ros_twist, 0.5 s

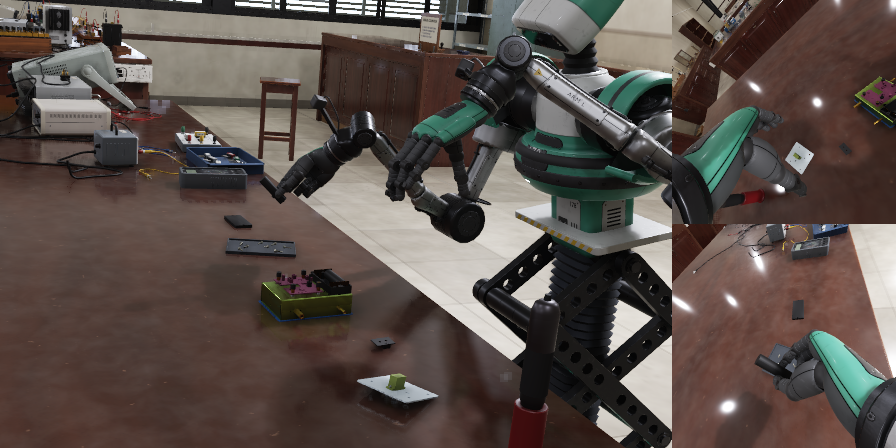R 566 -265 136, 73 12 -67, -9 -96 -27, 4, tips 15 33 124, 16 61 125, 7 45 63, -10 43 56, -22 42 51. L 519 295 277, 0 0 -100, -100 0 0, 96, tips 15 12 123, 21 -106 124, 4 -106 125, -13 -107 122, -28 -104 102. Base. Camera 1100 1374 540, -36 -89 -26, -93 36 8

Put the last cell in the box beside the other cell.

right_twist: {linear: {x: 0.020, y: 0.084, z: 0.008}, angular: {x: -0.37, y: 0.01, z: 0.60}}
right_gripper: {position: 0.000}
right_thumb: {thumb_x: 0.000, thumb_y: 0.000, thumb_z: 0.000}
right_index: {index_x: 0.000, index_y: 0.000, index_z: 0.000}
right_middle: {middle_x: 0.000, middle_y: 0.000, middle_z: 0.000}
right_ring: {ring_x: 0.000, ring_y: 0.000, ring_z: 0.000}
right_little: {little_x: 0.000, little_y: 0.000, little_z: 0.000}
left_twist: {linear: {x: 0.000, y: 0.000, z: 0.000}, angular: {x: 0.00, y: 0.00, z: 0.00}}
left_gripper: {position: 0.096}
left_thumb: {thumb_x: 0.000, thumb_y: 0.000, thumb_z: 0.000}
left_index: {index_x: 0.000, index_y: 0.000, index_z: 0.000}
left_middle: {middle_x: 0.000, middle_y: 0.000, middle_z: 0.000}
left_ring: {ring_x: 0.000, ring_y: 0.000, ring_z: 0.000}
left_little: {little_x: 0.000, little_y: 0.000, little_z: 0.000}
cmd_vel: {linear: {x: 0.000, y: 0.000}, angular: {z: 0.000}}
